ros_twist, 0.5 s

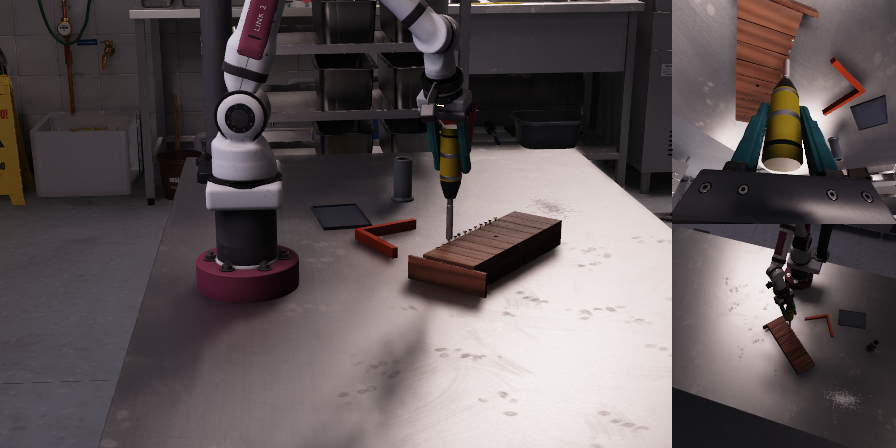R 346 50 186, 18 32 -93, -86 50 1, 37. Camera 49 -1636 621, 6 95 -30, 100 -6 -1

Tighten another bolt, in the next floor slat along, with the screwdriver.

twist: {linear: {x: 0.000, y: 0.000, z: 0.000}, angular: {x: 0.00, y: 0.00, z: 0.00}}
gripper: {position: 0.027}
